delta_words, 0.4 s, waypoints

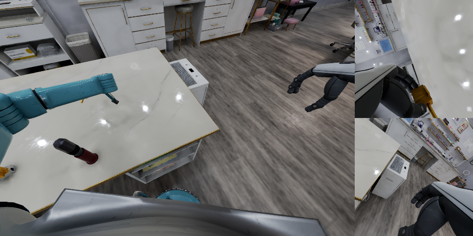R 375 258 252, 0 100 -1, -8 1 100, 59, tips 15 10 124, 21 84 125, 4 84 125. L -458 411 446, -87 46 -17, 17 -4 -98, 37, tips 15 -21 124, 21 -73 125, 4 -73 125. Base. Camera 534, 0 82 57, 100 0 0

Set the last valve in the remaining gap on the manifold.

R right 1 down 1 tipaway 0 open 1t500500500i500500500m500500500 L right 2 up 1 tipaway 0 close 15t500478495i499514497m500510497 B494503526
